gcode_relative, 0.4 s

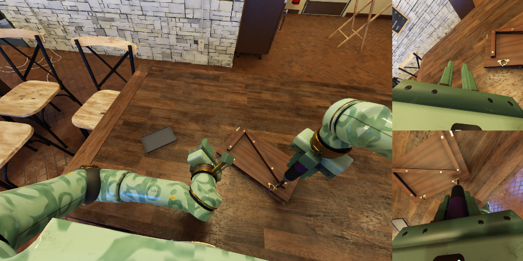R 370 -244 958, 0 0 -100, -71 -70 0, 33. L 428 23 925, 93 4 -36, -26 -62 -74, 20. Base. Camera 130 12 1396, 60 10 -79, 16 -99 0

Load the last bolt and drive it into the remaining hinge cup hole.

T1 G91 G1 X0.6 Y-2.3 Z-7.6 A0.0 B0.0 C0.0 S22.8
